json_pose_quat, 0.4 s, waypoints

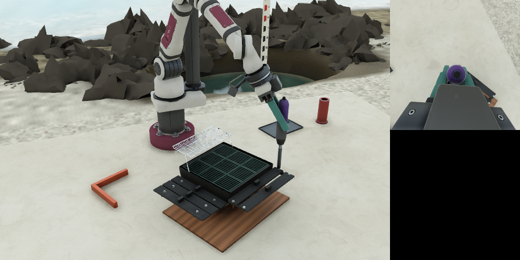R 439 221 243, 23 44 -87, 89 -46 0, 29. Camera 1349 -300 773, -85 24 -47, 29 96 -3
{"arm": {"position": [0.439, 0.221, 0.243], "rotation": [0.134, -0.826, -0.501, -0.221], "gripper": 0.029}}

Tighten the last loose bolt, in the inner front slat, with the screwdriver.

{"arm": {"position": [0.439, 0.221, 0.236], "rotation": [0.134, -0.826, -0.502, -0.219], "gripper": 0.000}}
